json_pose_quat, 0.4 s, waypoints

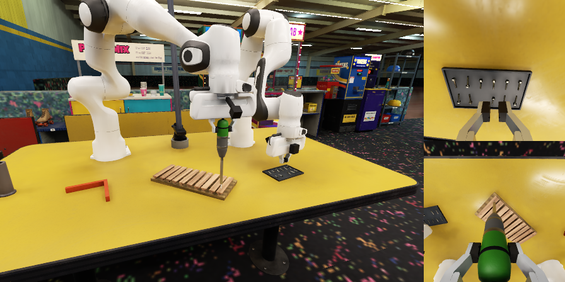R 562 50 242, 0 0 -100, 0 -100 0, 36. L 455 376 54, 0 0 -100, -25 97 0, 11. Camera 1155 -174 401, -91 29 -30, 30 95 1
{"right": {"position": [0.562, 0.050, 0.242], "rotation": [0.001, -1.000, -0.002, 0.001], "gripper": 0.036}, "left": {"position": [0.455, 0.376, 0.054], "rotation": [0.001, 0.124, -0.992, 0.002], "gripper": 0.011}}

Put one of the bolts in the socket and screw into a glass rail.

{"right": {"position": [0.563, 0.050, 0.236], "rotation": [0.001, -1.000, -0.002, 0.000], "gripper": 0.000}}
